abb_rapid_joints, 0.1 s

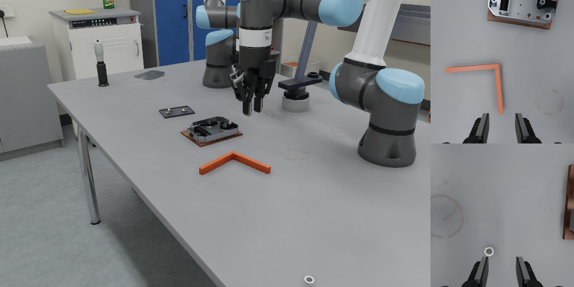R joints 50 -2 135 133 90 -40, 200 -49 81, 1 0 -100, 100 -1 1, 34. L joints 6 -12 128 115 90 -76, 407 246 171, 0 0 -100, -99 -14 0, 32. Camera 982 944 498, -50 -75 -44, -83 55 -1
T_ROB_R: MoveAbsJ [49.8,-2.1,134.9,133.2,90.3,-39.8], vmax, fine, tool0;
T_ROB_R: g_MoveTo 33.8;
T_ROB_L: MoveAbsJ [6.3,-12.3,127.5,115.4,89.8,-75.6], vmax, fine, tool0;
T_ROB_L: g_MoveTo 32.0;

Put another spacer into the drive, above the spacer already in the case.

T_ROB_R: MoveAbsJ [51.3,-3.3,136.0,132.8,90.1,-38.3], vmax, fine, tool0;
T_ROB_L: MoveAbsJ [6.4,-12.3,127.5,115.4,89.9,-75.6], vmax, fine, tool0;
